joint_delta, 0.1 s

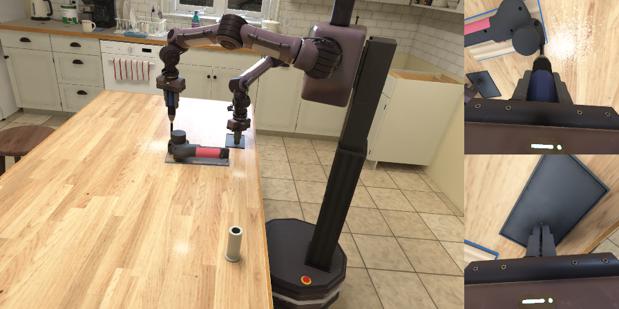R joints 68 17 -102 85 -69 -20 8, 410 -30 15, 0 0 -100, -51 -86 0, 2. L joints 103 15 -127 51 -65 35 44, 651 184 223, 1 -11 -99, 100 8 0, 32. Torso joints 774. Base. Camera -25 1327 725, 28 -83 -48, -93 -36 9

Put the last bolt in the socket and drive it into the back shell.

R499500499498502500498498 L500494498493497504499468 B500500500
